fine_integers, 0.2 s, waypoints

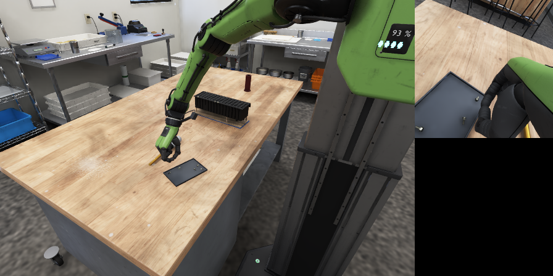R 37 -555 44, -4 20 -98, 98 -20 -8, 0, tips 17 38 106, 19 51 108, 7 45 64, -10 42 57. Base. Camera 582 -71 606, -72 -43 -54, -51 86 0
3724,-55540,4354,-22944,-18667,-1325,0,1745,3844,10553,1930,5134,10752,653,4458,6441,-993,4221,5746,0,0,0

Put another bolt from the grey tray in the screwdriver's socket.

4797,-56408,3935,-23968,-16782,-1065,0,1770,4141,10371,1960,4926,10643,651,4433,6502,-988,4142,5804,1,0,2
